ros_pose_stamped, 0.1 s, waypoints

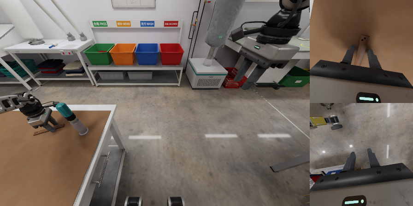R 422 -296 334, 0 0 -100, 100 2 0, 36. L 454 579 13, 0 0 -100, -92 -40 0, 40. Base. Head 0 44. Camera 122 0 525, 72 0 -70, 0 -100 0
right_pose: {position: {x: 0.4219, y: -0.2957, z: 0.3343}, orientation: {x: 0.702, y: 0.713, z: 0.002, w: 0.001}}
right_gripper: {position: 0.0360}
left_pose: {position: {x: 0.4537, y: 0.5791, z: 0.0133}, orientation: {x: -0.837, y: 0.547, z: 0.002, w: 0.000}}
left_gripper: {position: 0.0403}
base: {forward: 0.0000, left: 0.0000, turn_left: 0.000}
head: {pan: -0.001, tilt: 0.770}

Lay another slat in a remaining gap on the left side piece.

right_pose: {position: {x: 0.4220, y: -0.2960, z: 0.3340}, orientation: {x: 0.702, y: 0.713, z: 0.002, w: 0.001}}
left_pose: {position: {x: 0.4538, y: 0.5792, z: 0.0138}, orientation: {x: -0.837, y: 0.547, z: 0.002, w: 0.000}}
left_gripper: {position: 0.0373}
base: {forward: -0.0003, left: 0.0000, turn_left: 0.000}
head: {pan: -0.005, tilt: 0.760}
